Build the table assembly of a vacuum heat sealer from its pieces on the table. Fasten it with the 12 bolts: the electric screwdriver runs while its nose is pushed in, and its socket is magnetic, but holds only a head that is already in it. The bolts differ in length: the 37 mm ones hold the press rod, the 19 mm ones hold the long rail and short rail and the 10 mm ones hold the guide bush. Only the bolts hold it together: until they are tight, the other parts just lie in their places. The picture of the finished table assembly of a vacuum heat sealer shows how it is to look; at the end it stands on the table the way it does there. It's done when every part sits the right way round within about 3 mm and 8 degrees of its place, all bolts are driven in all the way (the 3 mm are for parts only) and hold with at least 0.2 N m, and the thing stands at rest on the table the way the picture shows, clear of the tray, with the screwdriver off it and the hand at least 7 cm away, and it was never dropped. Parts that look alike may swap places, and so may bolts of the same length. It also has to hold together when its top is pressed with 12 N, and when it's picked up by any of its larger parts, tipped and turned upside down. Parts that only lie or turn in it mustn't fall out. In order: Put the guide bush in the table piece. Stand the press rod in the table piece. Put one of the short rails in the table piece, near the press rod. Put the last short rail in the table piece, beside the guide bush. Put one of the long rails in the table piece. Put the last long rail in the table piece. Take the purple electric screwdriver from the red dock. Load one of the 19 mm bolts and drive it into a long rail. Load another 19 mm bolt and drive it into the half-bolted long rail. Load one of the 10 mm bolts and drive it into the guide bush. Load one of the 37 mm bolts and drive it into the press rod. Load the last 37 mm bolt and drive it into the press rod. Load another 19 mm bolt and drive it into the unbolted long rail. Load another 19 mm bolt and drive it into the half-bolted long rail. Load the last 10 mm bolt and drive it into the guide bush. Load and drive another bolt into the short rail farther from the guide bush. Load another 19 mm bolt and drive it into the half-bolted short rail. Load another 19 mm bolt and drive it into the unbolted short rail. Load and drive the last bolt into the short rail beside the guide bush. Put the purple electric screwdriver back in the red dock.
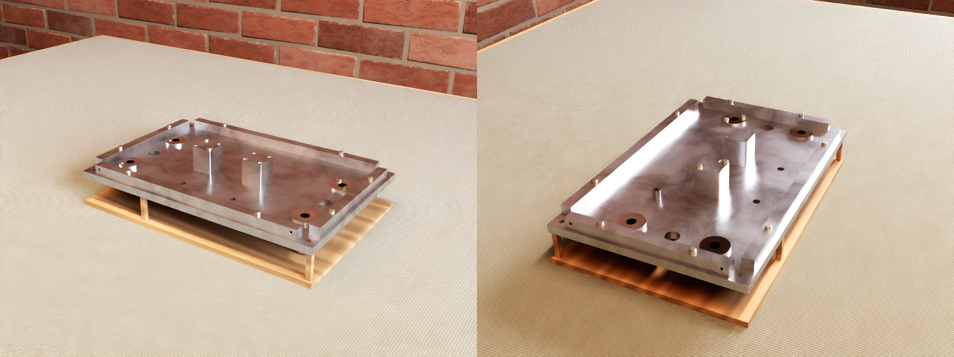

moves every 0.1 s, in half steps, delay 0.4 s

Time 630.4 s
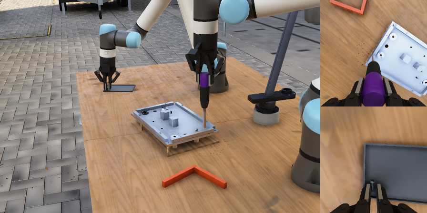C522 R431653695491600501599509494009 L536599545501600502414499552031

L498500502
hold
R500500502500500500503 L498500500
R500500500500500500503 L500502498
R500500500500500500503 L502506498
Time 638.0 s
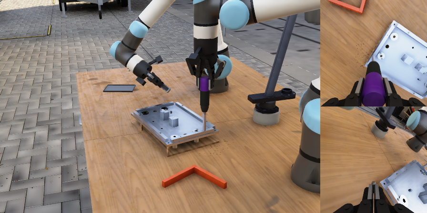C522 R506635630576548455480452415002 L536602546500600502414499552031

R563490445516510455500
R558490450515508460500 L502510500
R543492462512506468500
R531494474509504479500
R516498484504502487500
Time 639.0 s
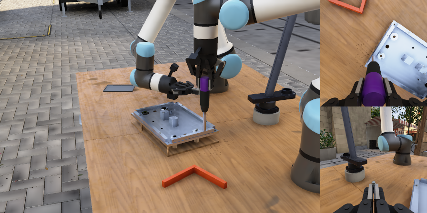C522 R535629604586506449449500414002 L536602546500600502414499552031

hold
L502512500
hold
hold
hold
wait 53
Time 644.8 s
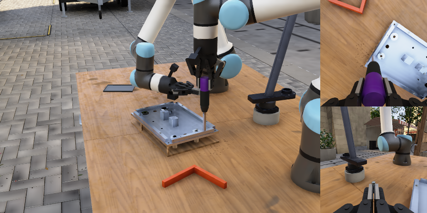C522 R535630604586505449449500414002 L536602546500600502414500552031

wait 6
L500510498
L500506500
L502500500
L503492504
L502484516
L501478534
L500466561506500499500
L501462577
L502464587
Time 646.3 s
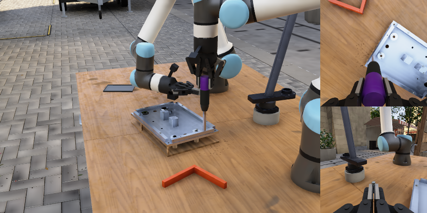C522 R535630604586505449449500414002 L536601546500600501414499552031

L500466589
L502468589
L503468591
L501466595
L503466594
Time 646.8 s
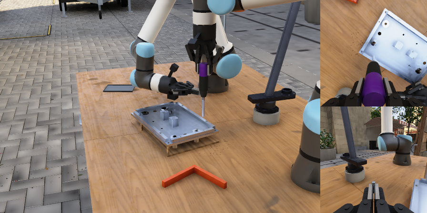C522 R535630604586505449449500414002 L536593562500600502414499551031

L503468592
L501474581
L501482564
L500490546
L501498524
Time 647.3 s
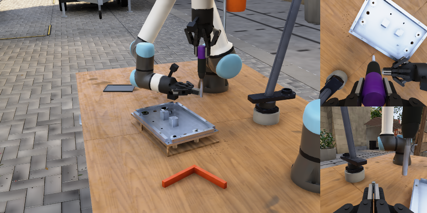C522 R535630604586505449449500414002 L537585588500600502414499551031

L499502510
hold
hold
hold
hold
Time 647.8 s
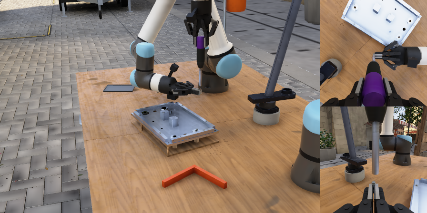C522 R535630604586505449449500414002 L538581603500600502414499551031

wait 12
L500500500
L500504500
L500506500
L500506500
L500506500
L500506500
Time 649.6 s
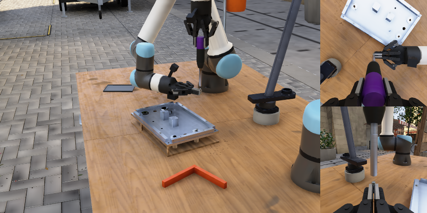C522 R535630604586505449449500414002 L538581603500600502414499551031

L500506500
L500506500
L500506500
L500506500
R500498500 L502506500500510500500
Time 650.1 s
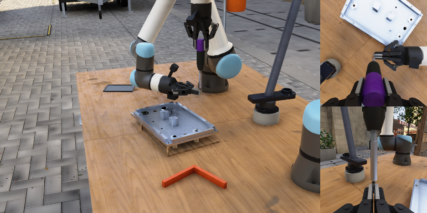C522 R535630604586505449449500414002 L538583603500600502414499551031

L502504500500538500500
L502504500500562498500
L500504500500572498500
L502504500500574500500
L502504498500572500500
